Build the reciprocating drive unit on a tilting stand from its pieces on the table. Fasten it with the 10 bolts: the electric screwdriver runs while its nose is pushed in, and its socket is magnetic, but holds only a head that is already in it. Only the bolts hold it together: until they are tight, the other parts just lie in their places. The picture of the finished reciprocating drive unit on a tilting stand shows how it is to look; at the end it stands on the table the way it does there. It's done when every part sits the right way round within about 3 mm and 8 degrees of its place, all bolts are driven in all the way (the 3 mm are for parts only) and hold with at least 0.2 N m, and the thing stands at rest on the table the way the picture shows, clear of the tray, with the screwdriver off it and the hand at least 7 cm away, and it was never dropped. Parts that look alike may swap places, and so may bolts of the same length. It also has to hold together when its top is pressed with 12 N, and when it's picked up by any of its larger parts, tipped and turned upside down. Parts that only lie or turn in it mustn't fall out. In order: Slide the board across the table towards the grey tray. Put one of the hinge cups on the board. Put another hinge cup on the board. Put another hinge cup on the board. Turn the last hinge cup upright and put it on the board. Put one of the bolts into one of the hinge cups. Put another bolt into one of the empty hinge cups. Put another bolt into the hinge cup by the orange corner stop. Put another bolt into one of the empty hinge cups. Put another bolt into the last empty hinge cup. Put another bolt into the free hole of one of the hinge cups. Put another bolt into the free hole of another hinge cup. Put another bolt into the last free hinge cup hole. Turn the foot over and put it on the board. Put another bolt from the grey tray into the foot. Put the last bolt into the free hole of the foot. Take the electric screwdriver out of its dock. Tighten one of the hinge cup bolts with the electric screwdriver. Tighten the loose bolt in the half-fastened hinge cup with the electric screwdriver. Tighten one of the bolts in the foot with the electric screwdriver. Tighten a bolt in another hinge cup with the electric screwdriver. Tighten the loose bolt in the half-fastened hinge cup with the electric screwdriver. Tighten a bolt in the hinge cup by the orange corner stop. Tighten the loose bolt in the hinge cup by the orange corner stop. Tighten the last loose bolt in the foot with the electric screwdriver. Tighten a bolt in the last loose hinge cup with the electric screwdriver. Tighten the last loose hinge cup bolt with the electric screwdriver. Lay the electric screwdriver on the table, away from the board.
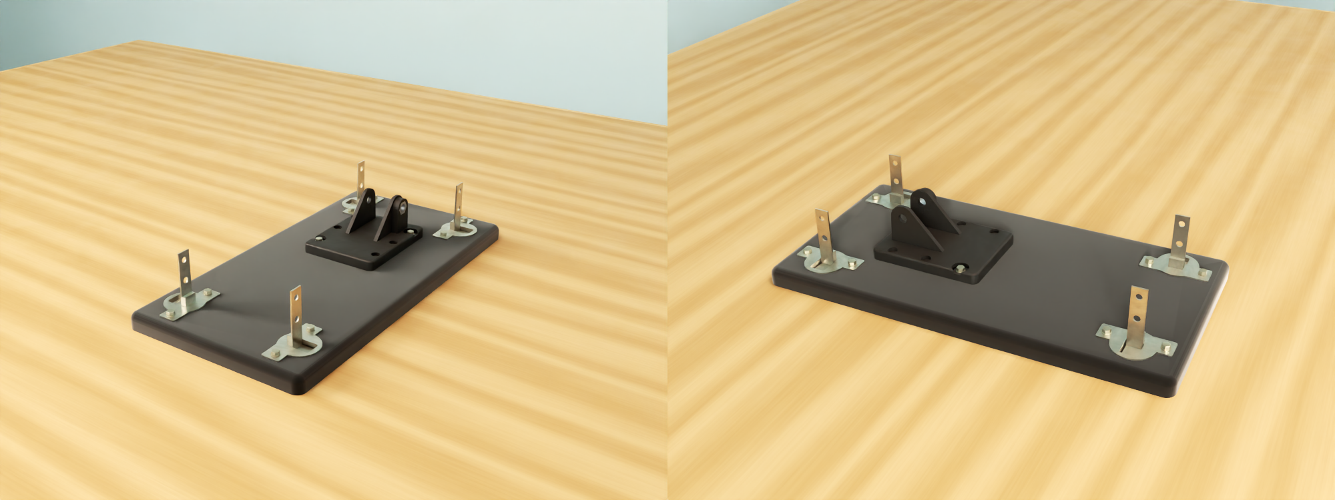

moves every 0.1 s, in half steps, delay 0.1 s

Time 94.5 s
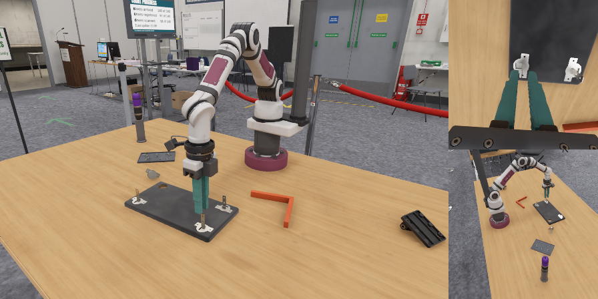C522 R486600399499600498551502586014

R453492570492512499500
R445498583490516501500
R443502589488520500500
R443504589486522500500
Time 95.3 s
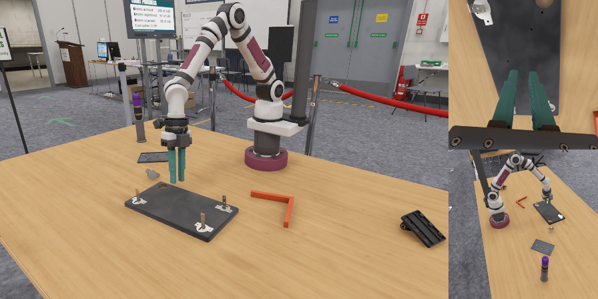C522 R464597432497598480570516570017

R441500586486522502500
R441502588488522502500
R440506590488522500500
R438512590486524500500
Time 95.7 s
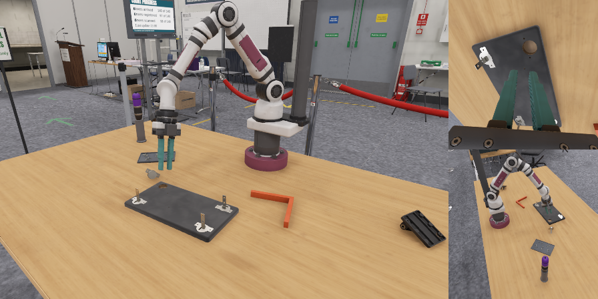C522 R451597451493595469580524555017

R439522588486522502500
R441532582488520502500
R454542568492514501500
R466548550496510501500
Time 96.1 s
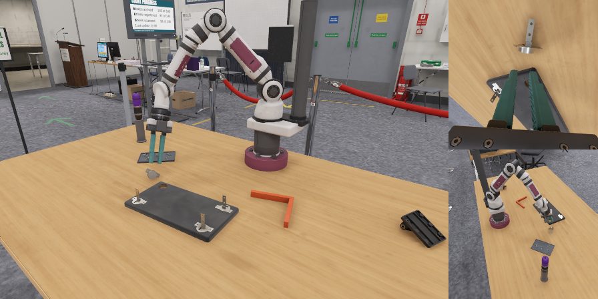C522 R439601469488591460588529538017

R480546529
R492538515
R497524506
hold
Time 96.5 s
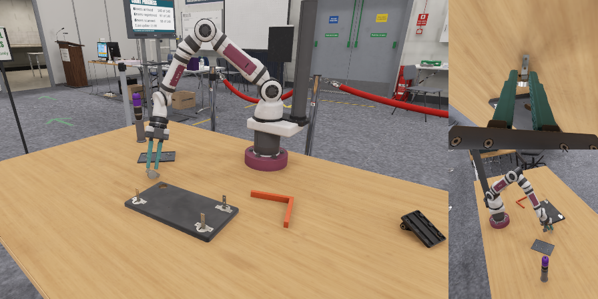C522 R434610476486590459589530534017

hold
hold
hold
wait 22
R500504498
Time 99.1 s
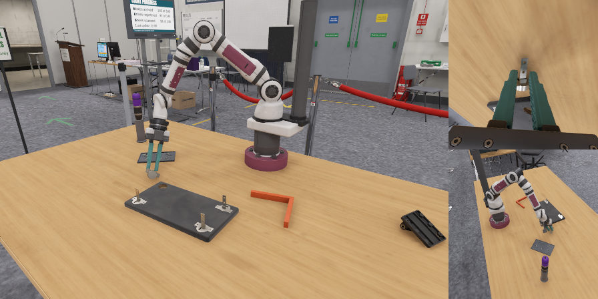C522 R434612477485590459589530534017

R501508492
R502512488
R500512488500500500494
R499508492
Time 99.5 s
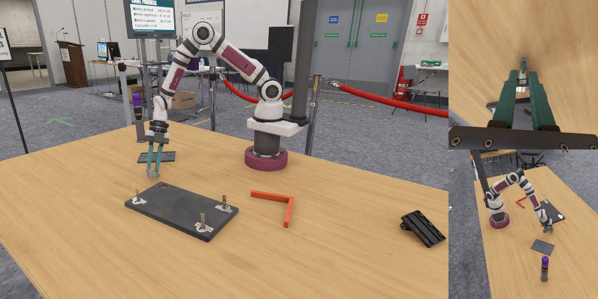C522 R434613475485590459589530534017

R501504496500500500495
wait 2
R500502500500500500497
R500502500500500500497
R500502500500500500497
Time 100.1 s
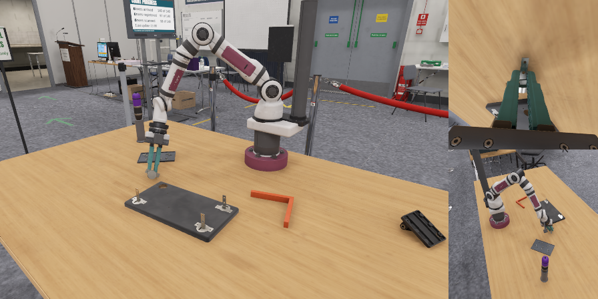C522 R434614474485590459589530534010

hold
R500502500500500500497
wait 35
R502498500
R502484500
R502470502506502501500
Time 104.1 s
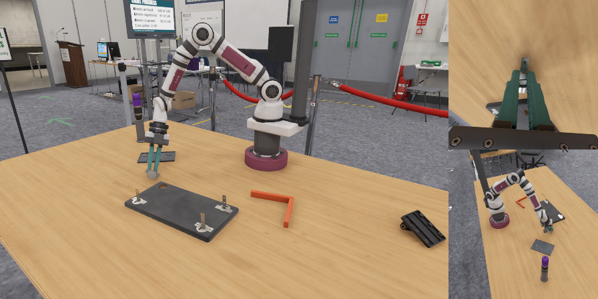C522 R434614474485590459589530534010

R505468509516504500500
R508472511524506502500
R508480511526506502500
R506486511524506502500
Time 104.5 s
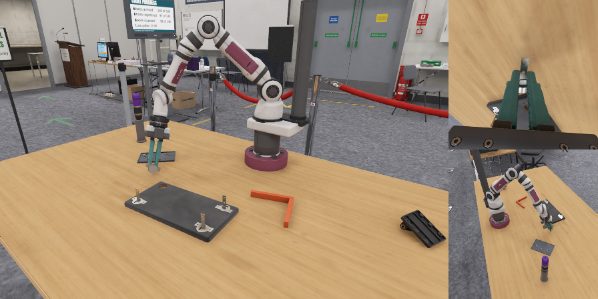C522 R435608476483594469590527534010

R508490511522506501500
R508492511522504503500
R508494511522504503500
R508494511522506501500
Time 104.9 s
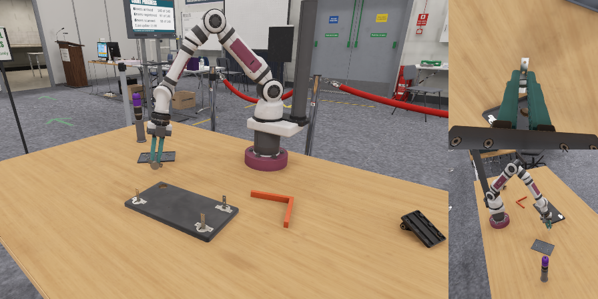C522 R437606478481597486591523535010

R510496512524506502500
R512496514526506502500
R515496518528508502500
R515496520532508503500
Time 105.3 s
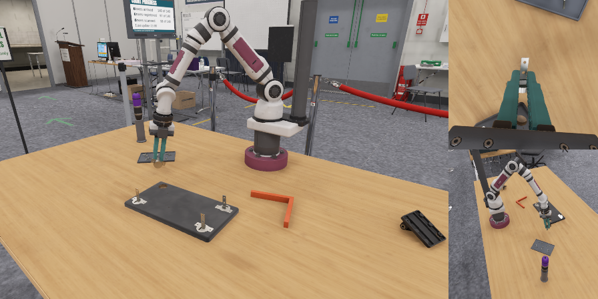C522 R439605480479598504592518535010

R517494523534508503500
R517494523536508503500
R517496523536508503500
R515498520536510505500
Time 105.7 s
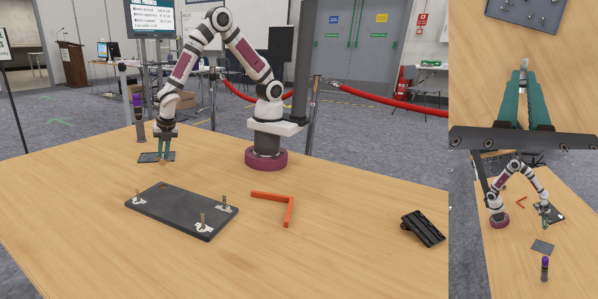C522 R443604485478593529593512534010

R517498521536510503500
R519496519536508503500
R519496519536508503500
R519498521536508503500
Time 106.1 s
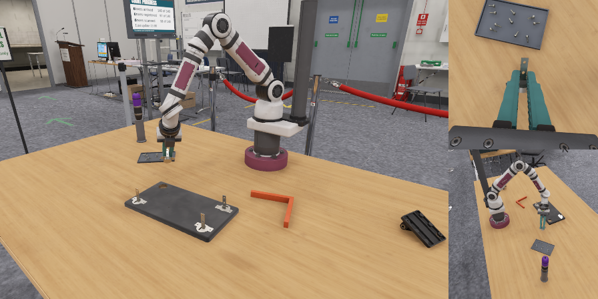C522 R446603489477582553595507530010

R517498519536508503500
R518498517536508503500
R518500515536508503500
R518504515536508503500
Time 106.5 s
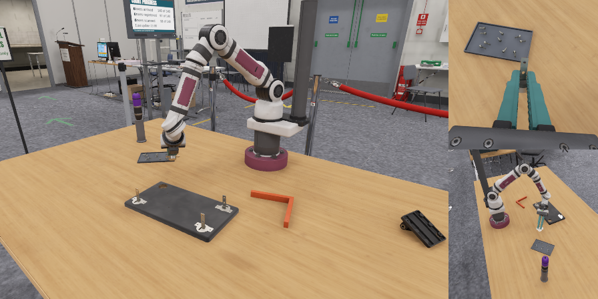C522 R450603493479564574597502525010

R516506514536510505500
R514508514534508505500
R514514514534508503500
R512522512530508502500
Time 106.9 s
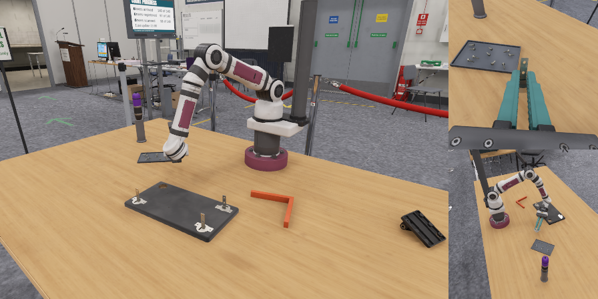C522 R454605497483541589598499519010

R507528507520504501500
R502524502510502501500
R500514500
hold
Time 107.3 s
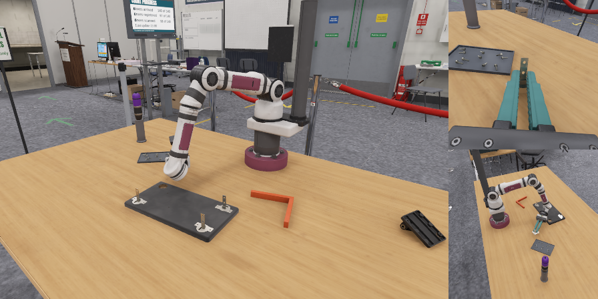C522 R455610498487526596599497515010

R500500500498498500500
hold
hold
hold
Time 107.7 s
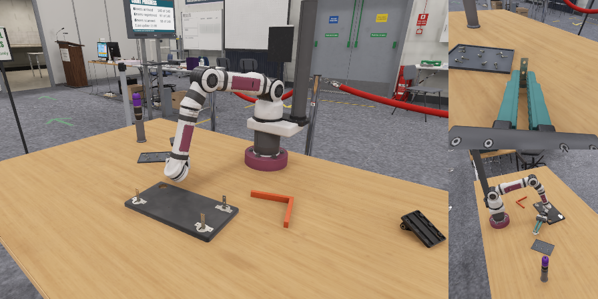C522 R455610499486526595599498515010

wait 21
R500502500
R500506500
R500508500
R500506500
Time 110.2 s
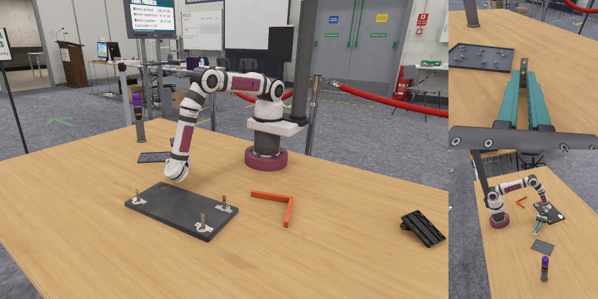C522 R455611498486527595599498515010

R500504500
hold
R500502500500500500511
hold
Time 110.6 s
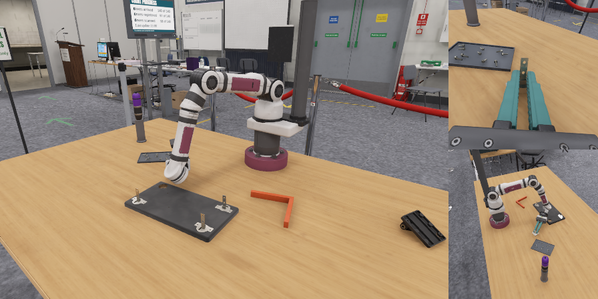C522 R455612498486527595599498515010

hold
hold
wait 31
R500500500490496497500
R500500500477492495500
